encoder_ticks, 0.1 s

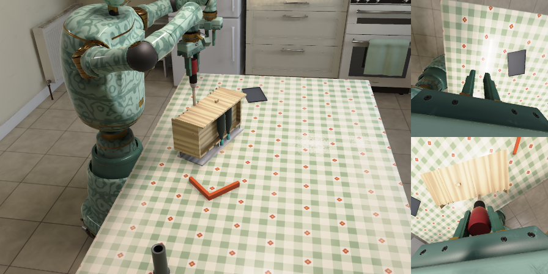R joints 119 34 -86 110 -111 121 60, 427 -121 1086, -1 0 -100, -40 -92 0, 36. L joints 93 79 -69 121 142 -129 -7, 397 375 1013, 0 0 -100, 100 -9 0, 20. Torso joints 276. Base. Camera 793 -1544 1723, -19 82 -54, 98 20 -4
3401,2440,1066,3303,782,3422,2732,36,3105,2945,1264,3420,3669,582,1972,20,276,0,0,2048

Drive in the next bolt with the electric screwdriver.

3405,2438,1065,3300,782,3425,2729,26,3105,2944,1263,3419,3670,581,1972,20,276,0,0,2048
